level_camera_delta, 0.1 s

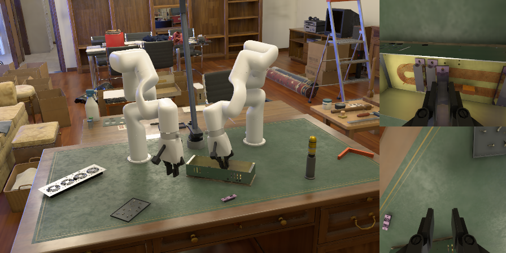R -105 706 1355, 0 100 0, -80 0 60, 26. L 123 791 1557, 20 98 -10, -91 22 36, 15. Camera 856, -2 36 93, 100 5 0

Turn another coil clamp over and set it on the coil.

L498511498498501497485
